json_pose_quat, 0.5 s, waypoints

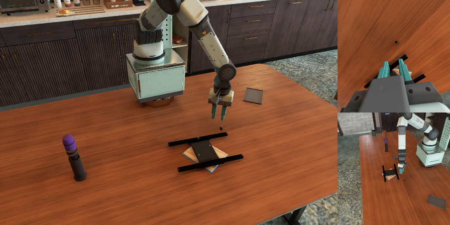R 384 161 863, 0 0 -100, 61 79 0, 28. Camera 1099 -329 1505, -76 28 -59, 35 94 -1
{"arm": {"position": [0.384, 0.161, 0.863], "rotation": [0.001, 0.320, 0.947, 0.000], "gripper": 0.028}}

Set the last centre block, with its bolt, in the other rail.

{"arm": {"position": [0.366, 0.198, 0.824], "rotation": [0.001, 0.134, 0.991, 0.001]}}
